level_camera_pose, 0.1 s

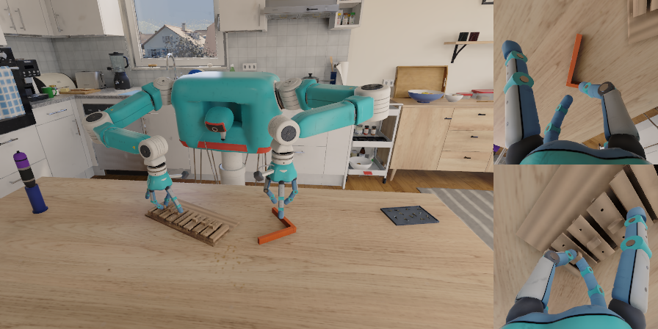R -304 500 808, 1 100 0, -55 1 -84, 4, tips 0 -8 123, 87 0 116, 0 9 124, -87 0 116. L 92 411 678, 0 100 0, -99 0 11, 18, tips 0 15 123, 90 0 114, 0 -16 123, -96 0 109. Base. Camera 535, -1 40 92, 100 2 0
R424625452501600500445501416004t500500500i500500500m500500500r500500500 L523603419500600500401500511018t500500500i500500500m500500500r500500500 B500500500

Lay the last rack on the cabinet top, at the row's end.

R424625452501600500445501416000t500505498i501500499m500493497r499500500 Lt500501500i504500497r501500500
